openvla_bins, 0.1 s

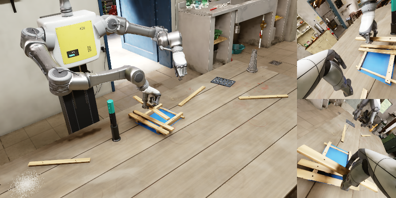R 11 48 1419, -5 91 41, 87 -17 47, 9, tips 17 33 122, 20 68 124, 7 48 68, -11 47 60. L 175 -121 1533, 7 87 49, -21 -47 86, 22, tips 15 -24 122, 17 -77 124, 7 -47 81, -11 -43 71. Base. Camera 876, -7 -86 -50

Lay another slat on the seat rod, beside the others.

135 133 143 127 117 124 0 128 128 128 128 128 128 128 128 128 128 128 128 128 128 128 128 128 128 55 128 128 128 128 128 128 128 128 128 128 128 128 128 128 128
